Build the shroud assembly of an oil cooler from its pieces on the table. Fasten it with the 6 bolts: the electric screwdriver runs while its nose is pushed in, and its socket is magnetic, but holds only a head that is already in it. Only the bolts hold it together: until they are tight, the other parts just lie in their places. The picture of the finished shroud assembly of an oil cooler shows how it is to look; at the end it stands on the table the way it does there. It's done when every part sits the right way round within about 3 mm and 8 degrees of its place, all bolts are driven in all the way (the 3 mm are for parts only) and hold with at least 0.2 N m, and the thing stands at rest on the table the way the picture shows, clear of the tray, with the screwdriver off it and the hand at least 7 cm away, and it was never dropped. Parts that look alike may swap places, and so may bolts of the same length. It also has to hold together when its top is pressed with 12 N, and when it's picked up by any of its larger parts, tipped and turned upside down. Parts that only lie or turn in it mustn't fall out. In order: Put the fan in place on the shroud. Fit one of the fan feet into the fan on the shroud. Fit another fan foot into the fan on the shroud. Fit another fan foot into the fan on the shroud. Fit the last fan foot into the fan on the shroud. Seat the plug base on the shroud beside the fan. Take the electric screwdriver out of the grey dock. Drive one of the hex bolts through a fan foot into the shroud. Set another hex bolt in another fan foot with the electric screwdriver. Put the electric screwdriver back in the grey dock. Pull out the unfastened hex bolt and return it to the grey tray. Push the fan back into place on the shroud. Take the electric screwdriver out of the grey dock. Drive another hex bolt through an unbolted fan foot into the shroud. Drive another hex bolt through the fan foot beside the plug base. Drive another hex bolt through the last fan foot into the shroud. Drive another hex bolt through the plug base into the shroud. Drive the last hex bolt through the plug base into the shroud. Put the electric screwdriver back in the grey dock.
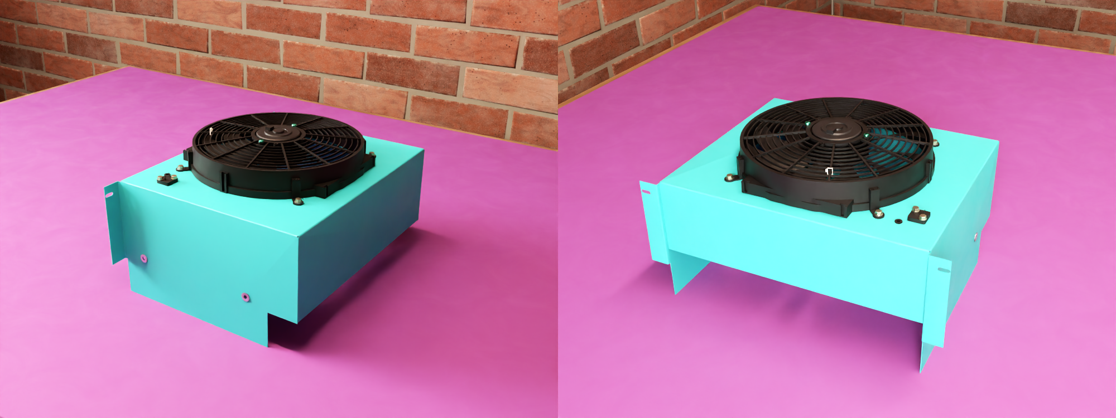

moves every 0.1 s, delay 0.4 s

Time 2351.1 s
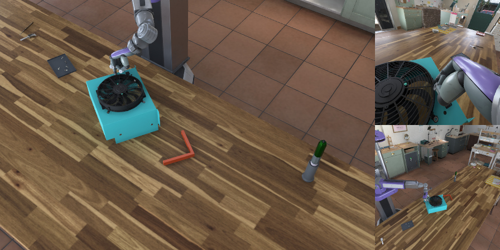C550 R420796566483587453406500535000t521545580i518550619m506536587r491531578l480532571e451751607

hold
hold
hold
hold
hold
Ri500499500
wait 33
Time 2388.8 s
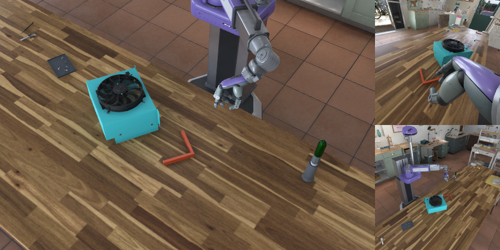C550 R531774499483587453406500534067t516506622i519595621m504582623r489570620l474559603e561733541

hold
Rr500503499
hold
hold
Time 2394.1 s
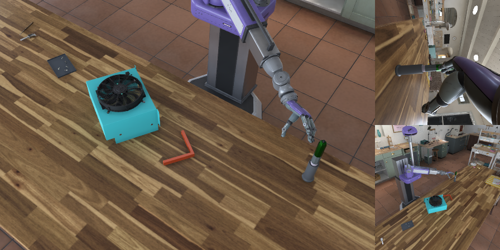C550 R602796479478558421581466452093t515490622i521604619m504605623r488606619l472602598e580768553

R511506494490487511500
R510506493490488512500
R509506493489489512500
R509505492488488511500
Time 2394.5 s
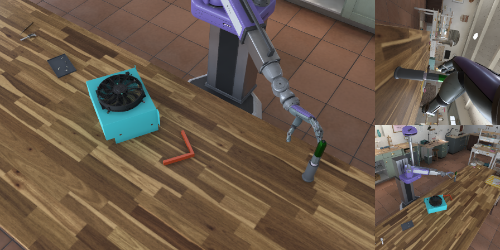C550 R608799476485545412594478473093t515490622i521604619m504605623r488606619l472602598e580773550

R507504492488489510500
R506503492489490510500
R504503494490492508500
R502502496493495505500
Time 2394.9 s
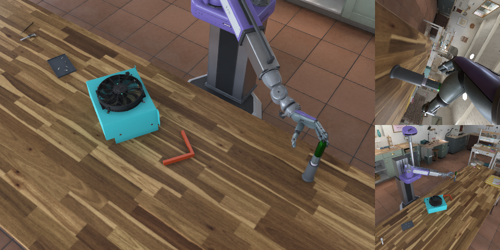C550 R612801472495528404599492492093t515490622i521604619m504605623r488606619l472602598e579778545

R500500498497498502500
R499499500499499501500
hold
hold
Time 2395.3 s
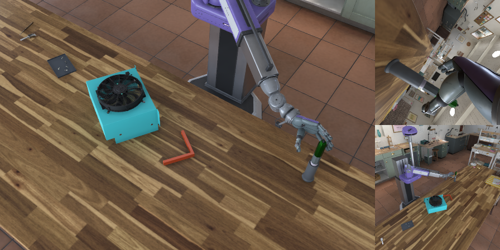C550 R615802469503514401600503504093t515490622i521604619m504605623r488606619l472602598e578782541

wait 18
R500499496
R500498487
R500498477
R500499470
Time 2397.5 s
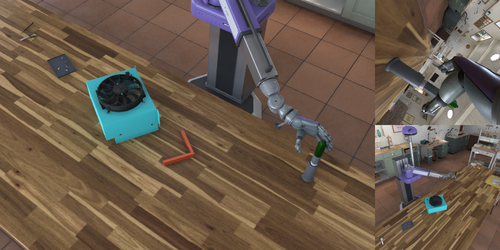C550 R615802469504513401600504505093t515490622i521604619m504605623r488606619l472602598e578783540

R500499469
R499499469
R499498474
R499498482
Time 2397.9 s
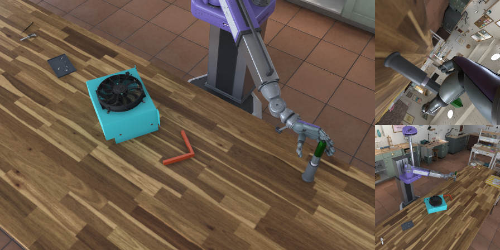C550 R615802461504513401600504505093t515490622i521604619m504605623r488606619l472602598e578783532

R500498488
R500499491
R500499493
hold
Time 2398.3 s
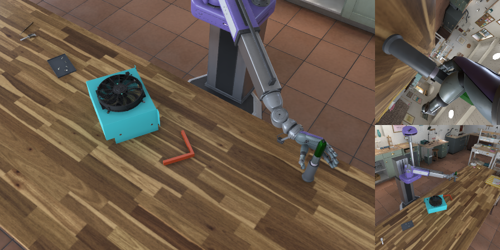C550 R615802449504513401600504505093t515490622i521604619m504605623r488606619l472602598e578783521

hold
hold
R500499501
hold
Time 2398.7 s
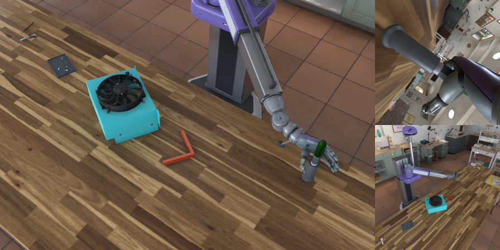C550 R615802446504513401600504505093t515490622i521604619m504605623r488606619l472602598e578783518

Rt501502500i501496501
Rt506517503i501472503m500486501r500494502l500499500
Rt513542499i500443488m501455493r500466502l501486506
Rt516558489i498440465m501436472r502437485l504455504
Rt512553482i497459454m501444457r504433455l508435482
Rt507534482m501469460r504457448l509446462
Rt503514491i499495487l505473464
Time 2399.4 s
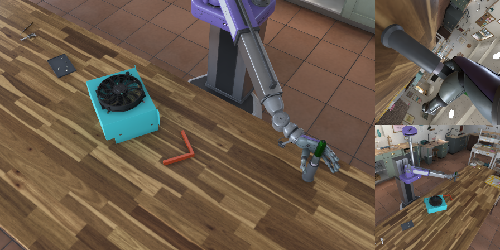C550 R615802446504513401600504505076t519500624i522585622m504596624r488601621l472600599e579783518

Rt500509494i499496491m500497490l501493480
Rt499507496i500497491r500500495l502498490
Ri500497491m500499497r500499496l502499491
R500498502t499503498i500497491m500500497l503499490
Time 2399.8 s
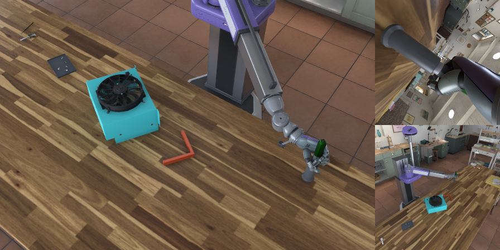C550 R615802446504513401600504505000t536555609i520536585m506530581r491527577l480532578e578783517

R501498500499499501500t499504497i500497490m500500497r500500496l503500492
R501498498499499503500t499504497i500498490l503500492
R500498497499500504500i500498489l503500492
R500498498t499503498i500498489m500500501l503500492
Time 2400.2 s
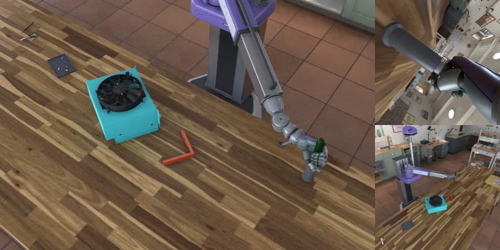C550 R615802445504513401600504505000t536561606i519533580m506529575r491526569l480529568e578783517

R500499499499500501500r500500499l503500492
R500499500l503501491
Rr499500500
Rr499500501
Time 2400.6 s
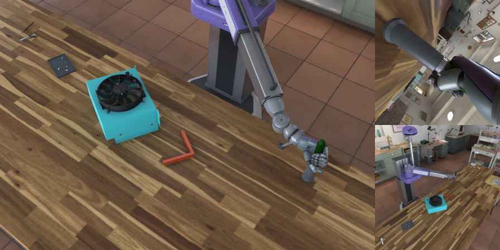C550 R615802444504511401599509505000t536563603i519532574m505529572r492526567l481529566e579783515

Rl502501491
Ri501498492
Rr499500502
R499496501r498500502l502501491
R499491501
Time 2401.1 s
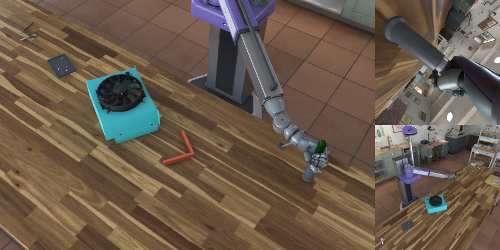C550 R615802444504511401599509505000t536563603i519532573m505529573r492526567l481529565e579783515

R499484500r498500502
R500476501l502501490
R500469501r499500503
R499464502501500500500
R499459502l502501490
R500455502r500500499
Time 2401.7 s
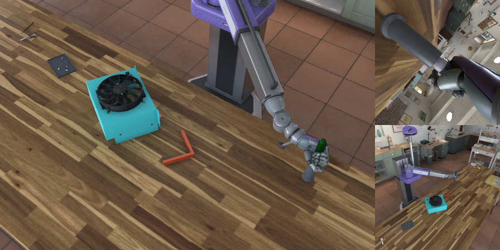C550 R615798443504511401599509505000t536563603i519532573m505529573r491526567l481529565e579779515

R500456501
R500465501l502501490
R499476501
R500488501i500497492
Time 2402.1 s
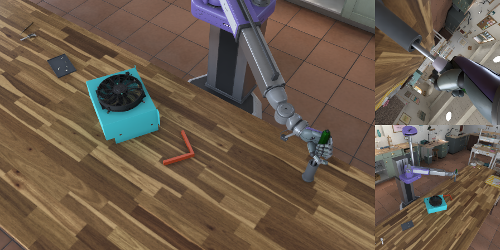C550 R615783444504511401599509505000t536563603i519532573m505529573r491526570l481529565e579764516

hold
hold
hold
Ri501498493
